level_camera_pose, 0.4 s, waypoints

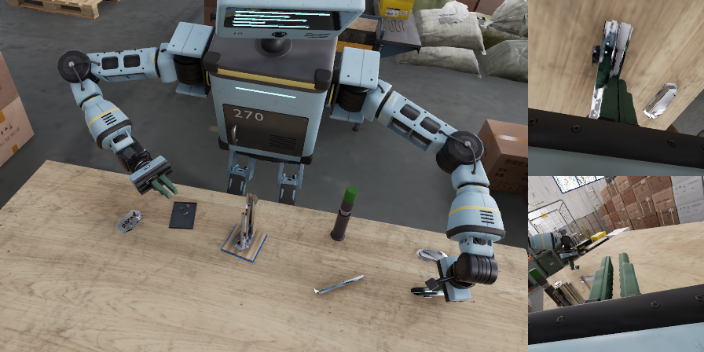R -194 778 766, 69 -6 -72, -70 20 -68, 10. L 574 966 626, -1 94 34, -7 -34 94, 0. Base. Camera 1007, 5 67 74, 100 -8 0
R451695441569494428430520432010 L644742407499594534493466594000 B500500500

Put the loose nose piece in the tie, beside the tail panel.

R461688429562531428422538450010 L623731405530590531520462590000
